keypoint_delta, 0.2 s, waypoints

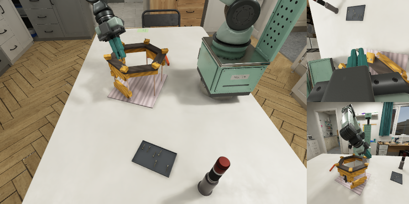R -127 310 553, 36 77 -53, -90 44 3, 6. Camera 584, -1 72 70, 100 1 0

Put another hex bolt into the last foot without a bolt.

R477497551484495483494487480
